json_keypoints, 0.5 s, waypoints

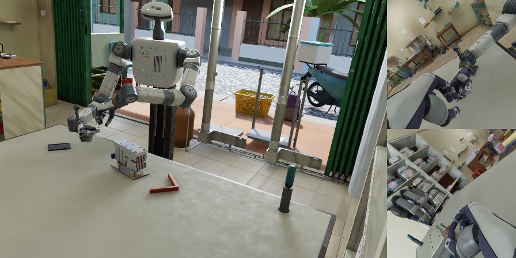R 596 -87 158, -5 100 0, 100 5 2, 0, tips 18 40 105, 19 54 107, 7 45 66, -10 42 59, -22 41 53. L 604 -55 217, 0 -19 -98, -1 98 -19, 16, tips 15 -32 124, 24 -62 125, 6 -62 125, -10 -40 66, -21 -39 59. Base. Camera 2001 729 778, -92 -22 -34, -26 96 9
{"right": {"points": [601.7, -206.9, 157.5, 585.6, -87.6, 157.7, 605.5, -86.6, 158.1], "thumb": [17.9, 39.9, 105.3], "index": [19.0, 53.9, 106.8], "middle": [6.7, 44.5, 65.6], "ring": [-9.7, 41.6, 58.5], "little": [-21.9, 41.0, 53.5]}, "left": {"points": [604.2, -32.8, 334.7, 603.6, -37.8, 213.5, 603.8, -72.7, 220.2], "thumb": [15.0, -31.5, 124.3], "index": [23.8, -62.1, 125.4], "middle": [6.5, -62.1, 125.1], "ring": [-10.0, -40.3, 66.3], "little": [-21.2, -39.4, 59.3]}, "base": [0.0, 0.0, 0.000]}

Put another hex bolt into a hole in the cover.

{"right": {"points": [603.9, -179.8, 151.6, 592.7, -60.3, 161.9, 612.9, -60.2, 161.9], "thumb": [17.9, 42.1, 104.0], "index": [19.0, 52.1, 105.7], "middle": [6.7, 44.6, 65.0], "little": [-21.4, 41.1, 52.7]}, "left": {"points": [604.2, -33.0, 334.7, 603.7, -38.0, 213.5, 603.9, -73.0, 220.2], "thumb": [15.0, -31.3, 124.4], "index": [23.8, -61.9, 125.4], "middle": [6.4, -61.9, 125.1], "ring": [-10.0, -40.3, 66.4], "little": [-20.8, -39.4, 59.1]}, "base": [0.1, 0.5, 0.000]}
